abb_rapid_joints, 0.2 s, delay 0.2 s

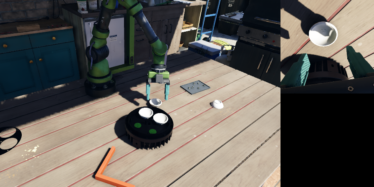R joints -25 15 14 130 -51 42 95, 302 144 66, 27 -19 -94, 57 82 0, 76. Camera 861 -393 590, -66 51 -55, 59 80 4
MoveAbsJ [-24.5,15.0,14.2,130.2,-50.9,42.0,95.0], vmax, fine, tool0;
g_MoveTo 75.8;

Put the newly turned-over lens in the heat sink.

MoveAbsJ [-9.0,16.6,21.1,125.3,-24.9,45.5,65.0], vmax, fine, tool0;
